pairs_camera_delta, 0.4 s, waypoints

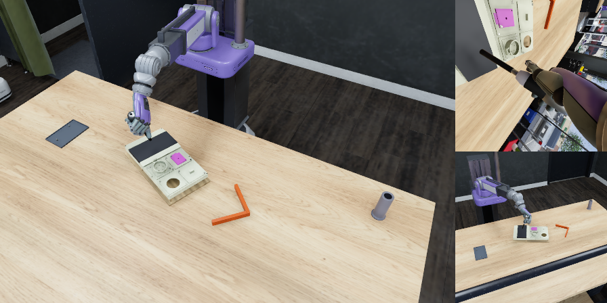R -341 -69 1218, -75 64 18, 60 77 -23, 0, tips 65 96 79, 22 48 89, 5 39 84, -11 37 80, -28 42 74. Base. Camera 1021, 1 -71 -71

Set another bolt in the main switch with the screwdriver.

position x=-131 y=-37 z=+55 rotation rx=-7.2 ry=+0.6 rz=+0.3 thumb thumb_x=+0 thumb_y=+0 thumb_z=+0 index index_x=+0 index_y=-2 index_z=-4 middle middle_x=+0 middle_y=-1 middle_z=-5 ring ring_x=+0 ring_y=-1 ring_z=-4 little little_x=+0 little_y=-1 little_z=-2
